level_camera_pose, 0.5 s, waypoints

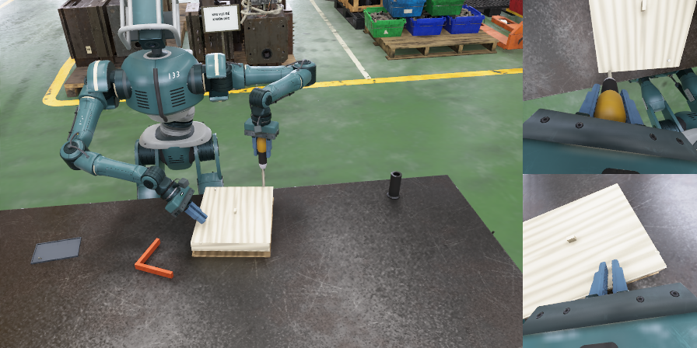R -237 954 1198, 69 70 -15, -21 0 -98, 10. L -31 829 1399, -1 100 -1, -94 -1 35, 36. Base. Camera 1035, -2 55 84, 100 4 0
R441738549569570485479500402010 L492707600499600499406499535036 B500500500

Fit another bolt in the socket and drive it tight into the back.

R441738550569570485479500402010 L491707600498600498406499535000
